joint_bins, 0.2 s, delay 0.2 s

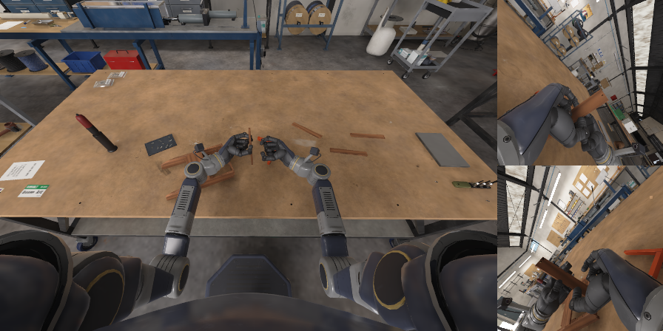R joints 31 12 -30 80 95 -54 1, 528 -42 179, 0 100 0, 100 0 0, 21, tips 17 22 106, 17 72 108, 6 44 74, -10 40 66, -21 39 60. L joints 3 11 -8 82 93 -47 5, 530 -22 205, 0 -100 8, -100 0 1, 9, tips 18 -31 106, 17 -66 107, 6 -45 63, -11 -43 56, -22 -42 51. Torso joints 579. Base. Head 0 55. Camera 105 -1 669, 57 0 -82, 0 -100 0

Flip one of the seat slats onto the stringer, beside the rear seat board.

127 128 129 128 128 128 128 58 128 128 128 128 128 128 128 128 128 128 128 128 128 128 128 128 128 128 128 128 128 128 0 128 128 128 128 128 128 128 128 128 128 128 128 128 128 128 128 128 128 128 128 128
